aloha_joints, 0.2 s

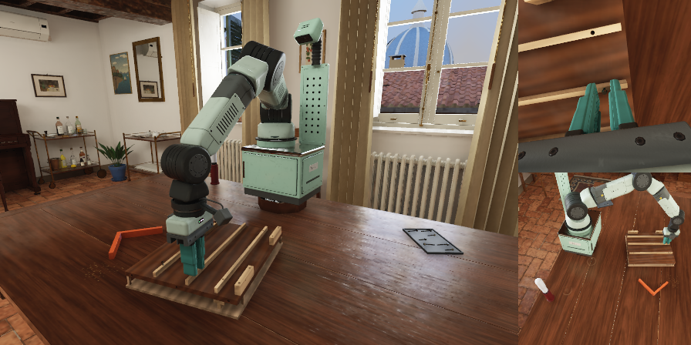R joints -28 67 -24 73 31 47 72, 574 118 69, 0 0 -100, 97 23 0, 17. Camera 928 534 406, -80 -55 -24, -57 82 -1
[-0.481, 1.169, -0.415, 1.269, 0.538, 0.815, 1.260, 0.18]

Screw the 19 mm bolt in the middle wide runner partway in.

[-0.481, 1.169, -0.415, 1.269, 0.538, 0.815, 1.259, 0.00]
